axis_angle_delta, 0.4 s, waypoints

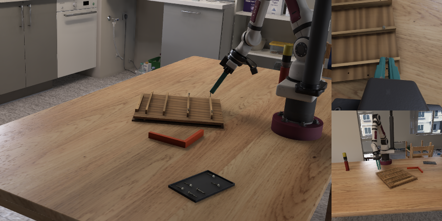R 347 -66 66, 46 16 -87, 25 -97 -5, 6. Camera -309 1556 567, 44 -84 -32, -87 -49 6

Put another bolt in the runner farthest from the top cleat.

position: 0.0 0.0 -0.4; gripper: 0.3
